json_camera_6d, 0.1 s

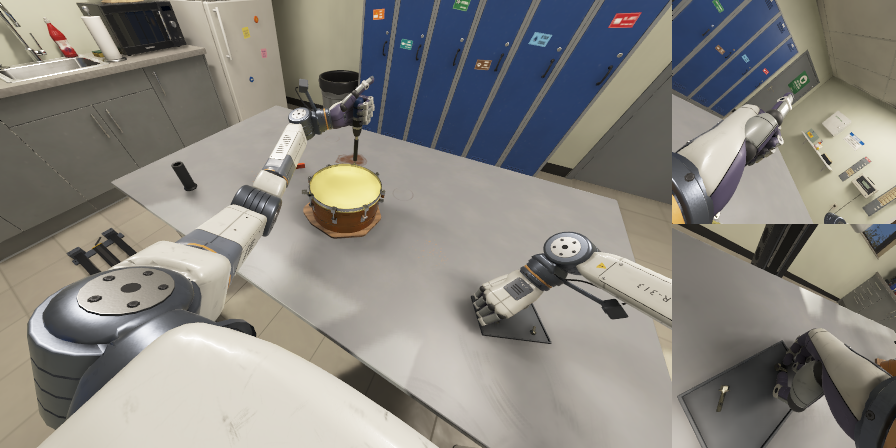R 374 230 547, 0 67 74, -92 29 -27, 4, tips 17 33 106, 18 61 108, 6 43 74, -9 40 66, -21 39 60. L 115 -318 618, 84 33 -44, -52 73 -45, 0, tips 66 -95 80, 21 -37 70, 5 -35 68, -12 -33 66, -27 -37 69. Base. Head 32 48. Camera 559, 0 -67 -74
{"right": {"position": [0.374, 0.230, 0.547], "rotation": [0.392, 0.680, -0.619, -0.920, 0.287, -0.267], "gripper": 0.004, "thumb": [0.017, 0.033, 0.106], "index": [0.018, 0.061, 0.108], "middle": [0.006, 0.043, 0.074], "ring": [-0.009, 0.040, 0.066], "little": [-0.021, 0.039, 0.060]}, "left": {"position": [0.115, -0.318, 0.618], "rotation": [-0.173, -0.600, -0.781, -0.516, 0.731, -0.447], "gripper": 0.000, "thumb": [0.066, -0.095, 0.080], "index": [0.021, -0.037, 0.070], "middle": [0.005, -0.035, 0.068], "ring": [-0.012, -0.033, 0.066], "little": [-0.027, -0.037, 0.069]}, "base": [0.000, 0.000, 0.000], "head": [0.566, 0.831]}

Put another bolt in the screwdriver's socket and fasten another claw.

{"right": {"position": [0.374, 0.230, 0.547], "rotation": [0.392, 0.681, -0.619, -0.920, 0.289, -0.266], "gripper": 0.005, "thumb": [0.017, 0.033, 0.106], "index": [0.018, 0.061, 0.108], "middle": [0.006, 0.043, 0.074], "ring": [-0.009, 0.040, 0.066], "little": [-0.021, 0.039, 0.060]}, "left": {"position": [0.115, -0.318, 0.618], "rotation": [-0.169, -0.598, -0.784, -0.517, 0.731, -0.446], "gripper": 0.000, "thumb": [0.064, -0.096, 0.080], "index": [0.022, -0.038, 0.066], "middle": [0.005, -0.038, 0.062], "ring": [-0.012, -0.035, 0.061], "little": [-0.027, -0.038, 0.067]}, "base": [0.000, 0.000, 0.000], "head": [0.565, 0.831]}
